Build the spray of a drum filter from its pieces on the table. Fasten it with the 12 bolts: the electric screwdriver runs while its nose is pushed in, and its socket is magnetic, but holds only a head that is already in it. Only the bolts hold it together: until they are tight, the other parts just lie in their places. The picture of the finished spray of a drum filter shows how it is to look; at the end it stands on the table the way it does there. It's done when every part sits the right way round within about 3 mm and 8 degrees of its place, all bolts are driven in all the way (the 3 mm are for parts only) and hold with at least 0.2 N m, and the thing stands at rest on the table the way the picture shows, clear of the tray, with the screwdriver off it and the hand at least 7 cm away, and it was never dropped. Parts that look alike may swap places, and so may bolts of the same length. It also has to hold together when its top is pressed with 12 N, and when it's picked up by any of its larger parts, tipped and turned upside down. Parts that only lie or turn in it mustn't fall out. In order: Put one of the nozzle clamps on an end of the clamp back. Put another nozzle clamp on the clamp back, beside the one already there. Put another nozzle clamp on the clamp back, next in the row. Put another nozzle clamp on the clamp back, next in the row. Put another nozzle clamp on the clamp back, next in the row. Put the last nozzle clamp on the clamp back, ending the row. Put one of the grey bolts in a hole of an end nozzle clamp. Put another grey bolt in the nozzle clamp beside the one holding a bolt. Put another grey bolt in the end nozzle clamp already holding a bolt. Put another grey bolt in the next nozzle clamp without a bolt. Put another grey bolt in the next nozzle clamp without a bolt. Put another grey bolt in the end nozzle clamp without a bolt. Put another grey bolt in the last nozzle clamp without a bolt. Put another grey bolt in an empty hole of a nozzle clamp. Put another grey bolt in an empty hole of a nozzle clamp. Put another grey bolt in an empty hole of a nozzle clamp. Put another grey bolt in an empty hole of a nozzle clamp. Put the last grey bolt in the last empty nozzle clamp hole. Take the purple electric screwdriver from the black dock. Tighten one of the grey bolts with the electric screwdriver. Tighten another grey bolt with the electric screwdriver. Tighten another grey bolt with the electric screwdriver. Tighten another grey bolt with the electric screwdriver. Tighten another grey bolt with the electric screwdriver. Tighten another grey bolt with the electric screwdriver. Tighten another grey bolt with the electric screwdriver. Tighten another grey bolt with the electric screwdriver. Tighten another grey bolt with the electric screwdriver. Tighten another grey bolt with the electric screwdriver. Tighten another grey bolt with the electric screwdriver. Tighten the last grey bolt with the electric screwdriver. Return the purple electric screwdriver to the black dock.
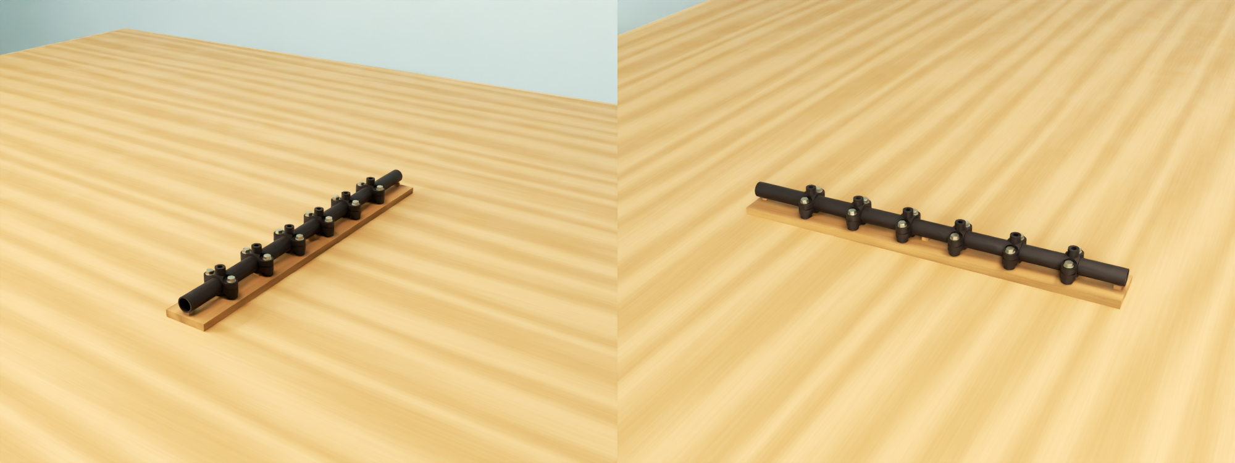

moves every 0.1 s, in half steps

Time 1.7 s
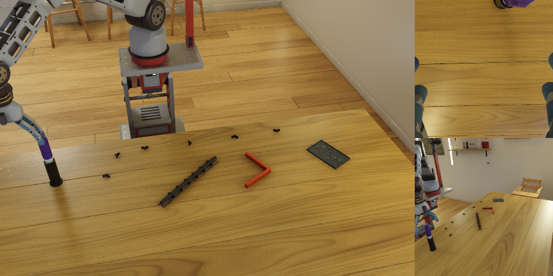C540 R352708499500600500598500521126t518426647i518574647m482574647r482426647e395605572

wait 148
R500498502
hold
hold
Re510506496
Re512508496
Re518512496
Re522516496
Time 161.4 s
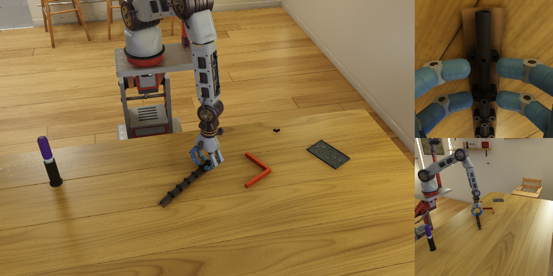C540 R501774541493599492578501438022t518481631i518519631m482520631r482481631e490621568

R500504500m500493497
R500504502r500507496
hold
hold
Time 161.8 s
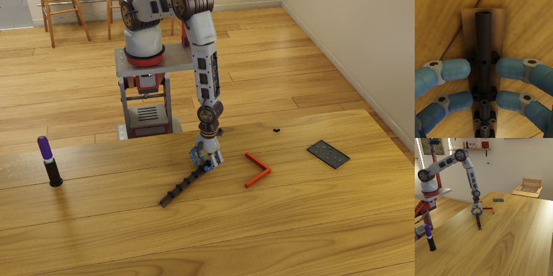C540 R501775541493599492578501438022t518481631i518519630m482520631r482481631e490621567

R500502500
hold
hold
Ri500501501m500493496
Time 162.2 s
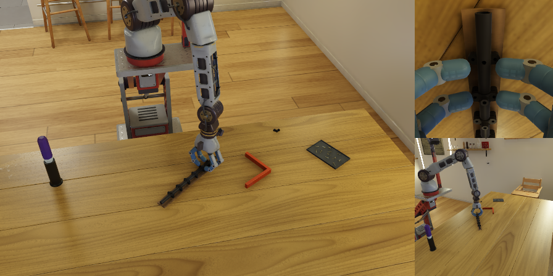C540 R501775541493599492578501438021t518481631i518518630m482520631r482481631e490621567

hold
hold
Rm500492496
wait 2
Ri500502501
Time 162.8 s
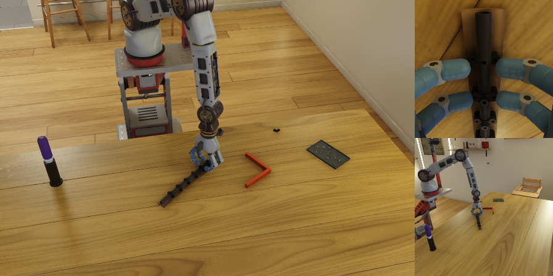C540 R501775541493599492578501438021t518481631i518519630m482520630r482481631e490621567

hold
Rm500492497r500508496
hold
Ri500502502
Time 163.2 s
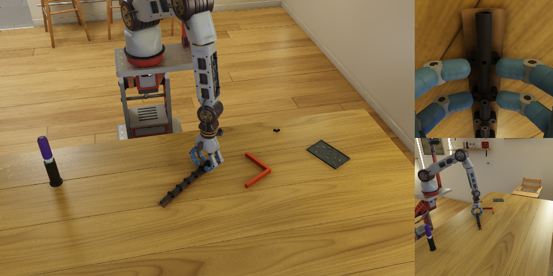C540 R501775541493599492578501438022t518481631i518519630m482520631r482481631e490621567

hold
Rt500499500i500504502m500493496r500506496
hold
Rt500498500i500505502m500494497r500505497
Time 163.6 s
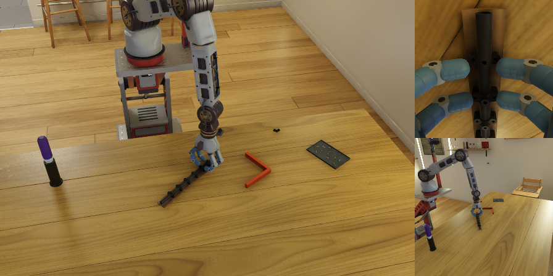C540 R501775541493599492578501438023t518480631i518519630m482520631r482481630e490621567

Rt500498500i500506502m500495497r500503497
Ri500507502
Rm500496497r500502498
Rt500499500i500502500m500497497r500502499
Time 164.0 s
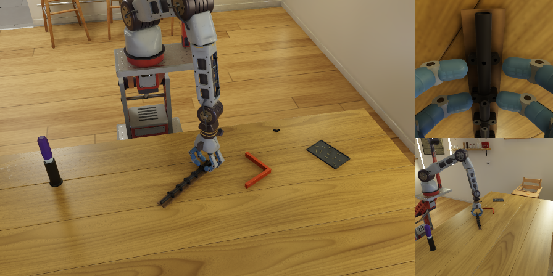C540 R501775541493599492578501438031t518478631i518525632m482520630r482480629e490621567

Rt500497500i500500499m500500498r500499499
Rr500498500
Rm500501500r500498500
Rm500503502r500497502
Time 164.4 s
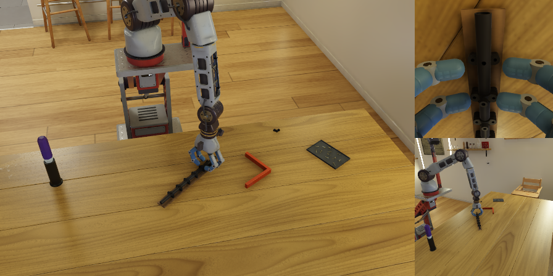C540 R501775541493599492578501438033t518476631i518525631m482520628r482478629e490621567

Rm500504502r500497502
Rt500499500m500504502r500497502
Rt500497500i500503500m500505501r500496501
hold
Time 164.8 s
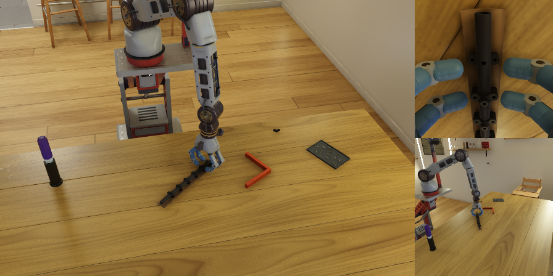C540 R501775541493599492578501438036t518474631i518526631m482525631r482475631e490621567

Rm500503500
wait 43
R500498500
R502492500
R506486502500498500500
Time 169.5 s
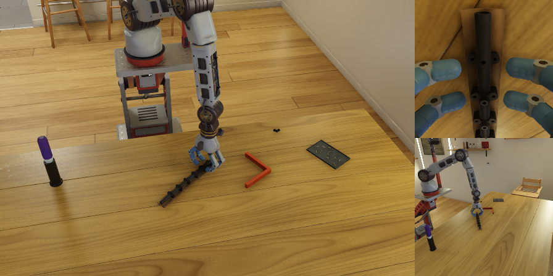C540 R501774541493599492578501438039t518472631i518528631m482527631r482473631e490621568

R510478508502496502500
R520476516504490508500
R538478528506484512500
R558484543510480516500
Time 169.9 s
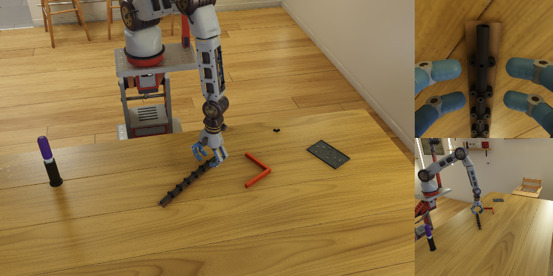C540 R505770544489599494582506443039t518472631i518528631m482527631r482473631e493618572

R571490555516478520500
R581494563522476520500
R585498567526478516500
R589496569530482512500
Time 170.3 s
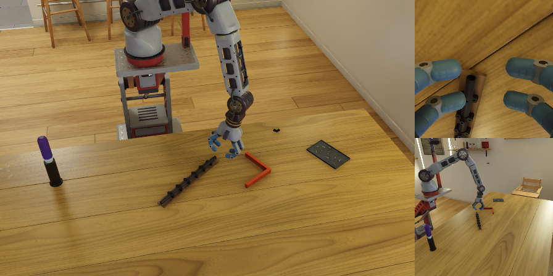C540 R520768556477597504588523458039t518472631i518528631m482527631r482473631e505621581

R593498571534486508500
R595498571536486502500
R591498569540488498500
R589496567544490494500
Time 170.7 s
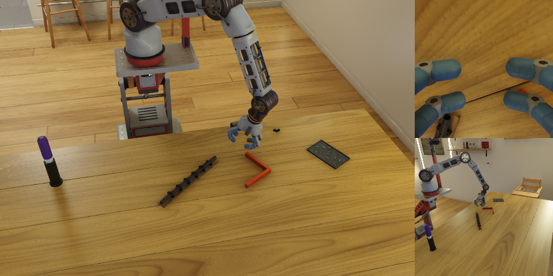C540 R538768572472593525590534474039t518472631i518528631m482527631r482473631e515630587

R589498565548490488500
R591498565550490485500
R591496565552490479500
R589494563552490475500
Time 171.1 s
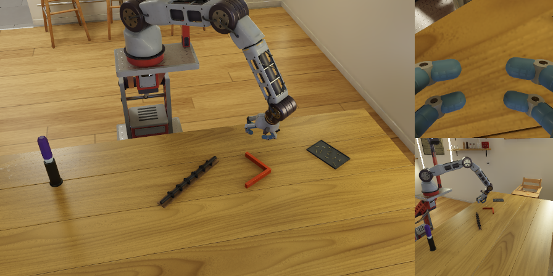C540 R557766586477582552595531493039t518472631i518528631m482527631r482473631e521643588

R589494561554488469500
R583498555552488469500
R570504547544490468500
R552508537534494472500
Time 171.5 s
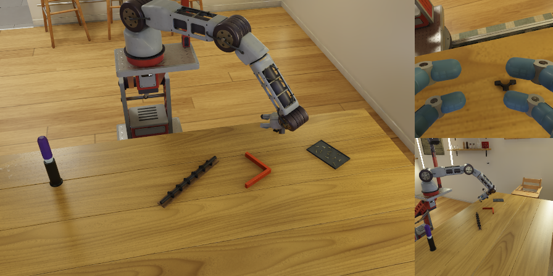C540 R574764598486564576599511509039t518472631i518528631m482527631r482473631e524661589

R532514524524496480500
R518518514514498488500
R508516506
R502510502
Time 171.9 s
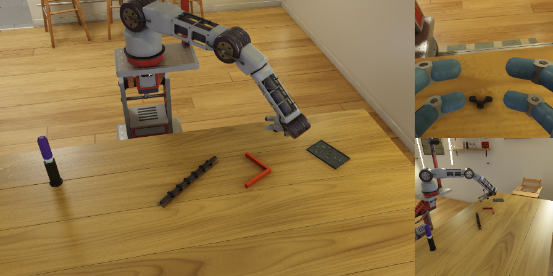C540 R579767602490556582599500513039t518472631i518528631m482527631r482473631e524671589

hold
hold
R500502498
hold
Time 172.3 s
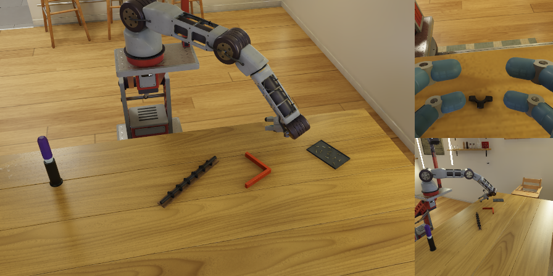C540 R579768602490556582599500512039t518472631i518528631m482527631r482473631e524671589

hold
hold
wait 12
R498504500
R498508500500502500500
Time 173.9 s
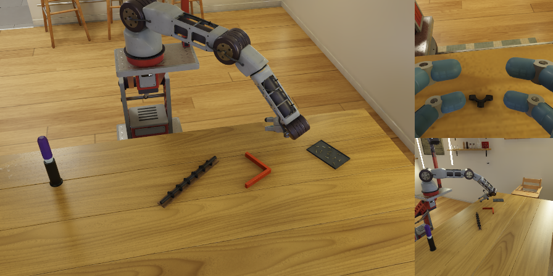C540 R578768602490556582599500512039t518472631i518528631m482527631r482473631e524672589

R496512500
R496512500500502500500
R496512500500502500500
R496512500500504500500
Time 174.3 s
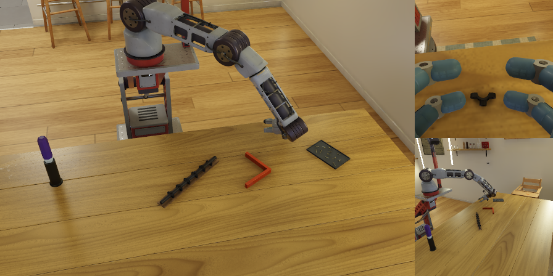C540 R578771602492556582599500510039t518472631i518528631m482527631r482473631e524673589

R496512500
R498510502
R500508502
R500506502
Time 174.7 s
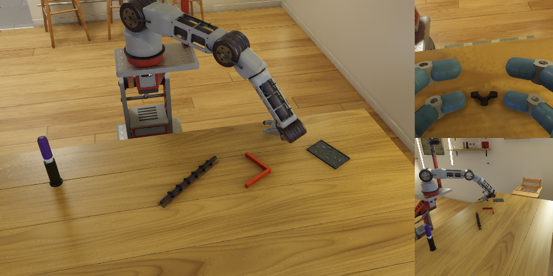C540 R577773602492556583600500509039t518472631i518528631m482527631r482473631e524674589

R500506500
R500506500
R498506502
hold
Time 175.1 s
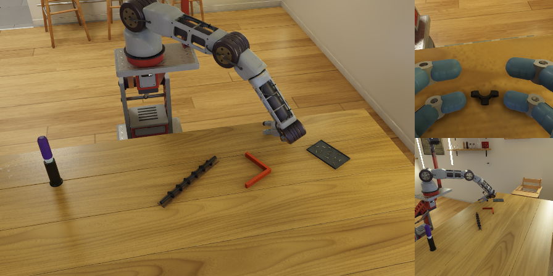C540 R577774603492556582600500509039t518472631i518528631m482527631r482474630e523675589

R500504502r500499500
hold
R500500500
Rr500499501
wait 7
Rr500499500
hold
hold
hold
Rr500499501
hold
hold
hold
hold
hold
hold
Rt500502500i500498499m500499500r500501500
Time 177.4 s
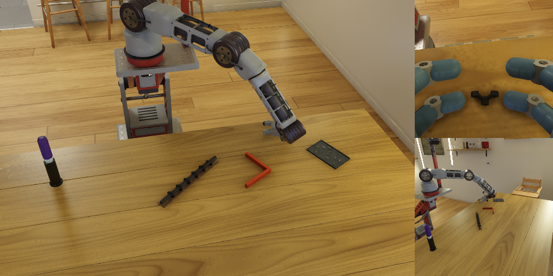C540 R577773603492556582600500509039t518472631i518528631m482527630r482473631e524675589

R500500500502500500500t500505500i500495499m500495500r500505500
Rt500505500i500495500
Ri500495500m500495500r500505500
Rt500502500i500495500m500495500r500505500
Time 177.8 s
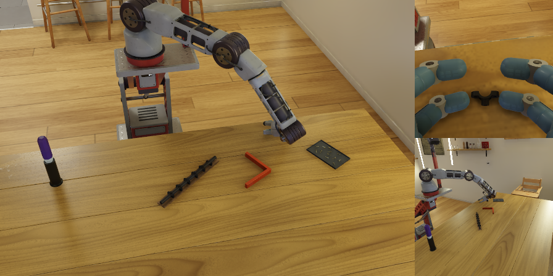C540 R577773603492555583600500509028t518478631i518522631m482522630r482478631e523675589

Rt500502500r500504500
Rt500502500
Rt500499500
Rt500502499i500495498m500494498r500506498
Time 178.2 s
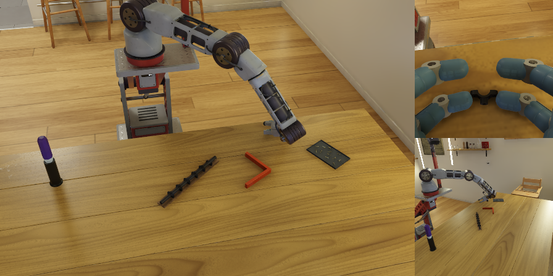C540 R577773603492555583600500509024t518479631i518519630m482520631r482480631e523675589

Rt500505497i500490495m500490495r500510495
Rm500489495r500511495
Rt500500501i500504502m500499500r500501500
hold
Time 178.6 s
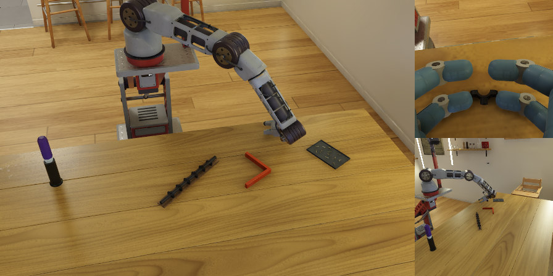C540 R577773603492555583600500509015t518482629i518514628m482519631r482480631e523675589

hold
hold
hold
Rr500502499
hold
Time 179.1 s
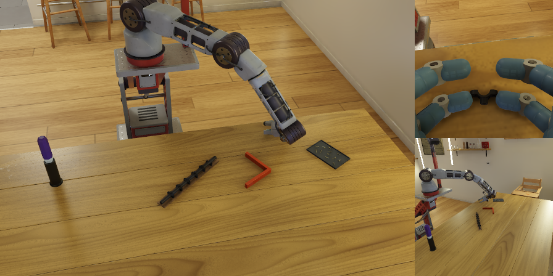C540 R577773603492555583600500509022t518481630i518519630m482519631r482480631e523675589

hold
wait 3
Rr500503499
R500498500
R500492502m500498499
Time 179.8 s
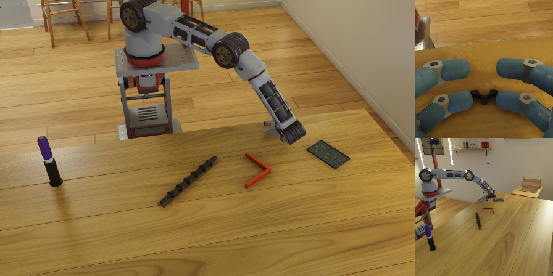C540 R577773603492555583600500509022t518481631i518519630m482520631r482481631e523675589

R498486500498500500500m500498499
R492480494494502506500
R484476488488502512500
R470472480478504520500m500497499
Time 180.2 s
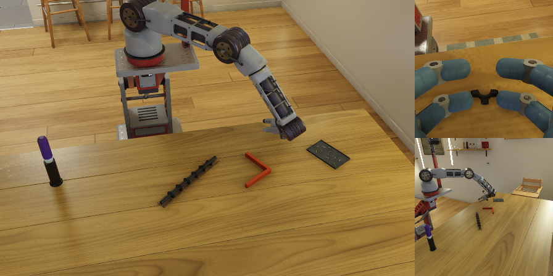C540 R576770601491558581600504508022t518481631i518519630m482520631r482481631e524669588

R456476474466506526500
R442482461456508532500
R432488453450510533500
R423490445446510531500
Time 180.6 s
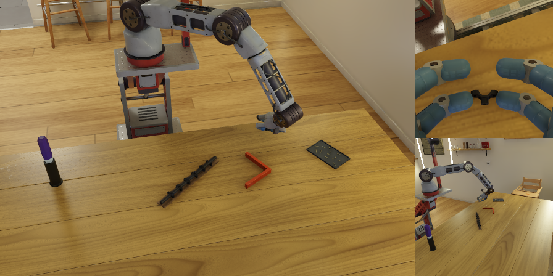C540 R565767594482575563597524498022t518481631i518519630m482520631r482481631e523650589

R415492441442508527500m500497498
R409494435442508521500
R407496433442510517500
R405498431446510511500
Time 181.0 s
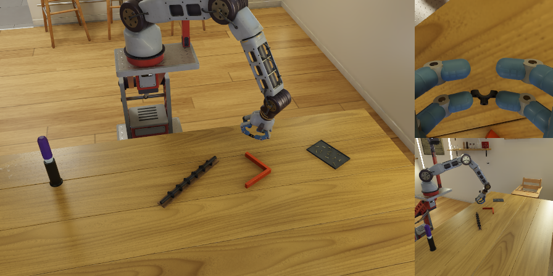C540 R547766580473591532591535479022t518481631i518519630m482519630r482481631e519632590

R405500433448510505500m500497499
R405504429454512498500
R407506429460516492500
R407508427466520486500r500503498
